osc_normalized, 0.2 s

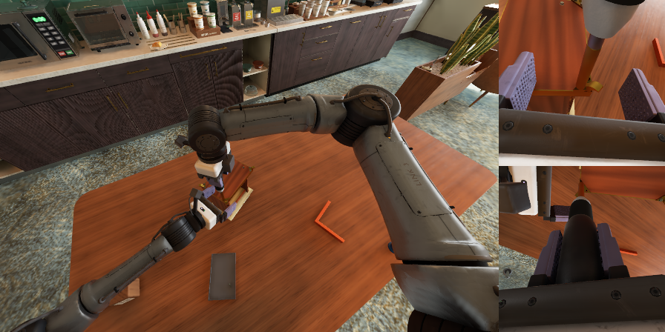R 496 -73 357, 0 1 -100, 73 -69 0, 34. L 499 -64 211, 39 -88 -26, -92 -40 -1, 94. Base. Head -27 54. Camera 225 -33 763, 52 -27 -81, -45 -89 0

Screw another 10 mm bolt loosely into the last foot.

[-0.012, -0.005, 0.001, 0.000, 0.000, 0.000, 1.00, 0.000, 0.000, 0.000, 0.000, 0.000, 0.000, -1.00, 0.000, 0.000, 0.000, 0.000, 0.000]
